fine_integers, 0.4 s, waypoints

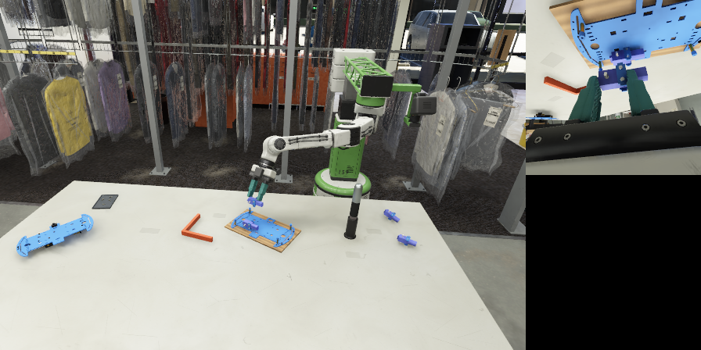R 874 -526 117, 50 -28 -82, 49 87 0, 37. Base. Camera 2006 -404 810, -88 -7 -46, -9 100 2
87443,-52618,11691,6395,24601,-1961,3739,0,0,0

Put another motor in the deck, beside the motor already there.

87568,-51584,9292,6287,24627,-1926,2546,0,4,0
